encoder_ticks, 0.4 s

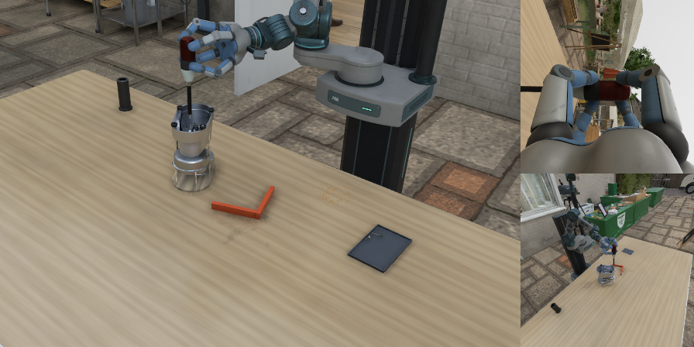R joints 74 -100 22 117 56 -32 82, 675 -149 393, 95 -30 -1, -20 -66 73, 49, tips 0 -34 156, 33 0 156, 0 35 156, -33 0 156. Torso joints 585. Base. Camera 1612 740 888, -68 -49 -54, -60 80 3
2884,913,2303,3377,2680,1680,2982,49,0,-34,156,33,0,156,0,35,156,-33,0,156,585,0,0,2048

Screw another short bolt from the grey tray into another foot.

2915,997,2323,3384,2587,1593,2945,34,0,-10,145,-2,-11,138,-2,4,141,6,-11,133,585,0,0,2048
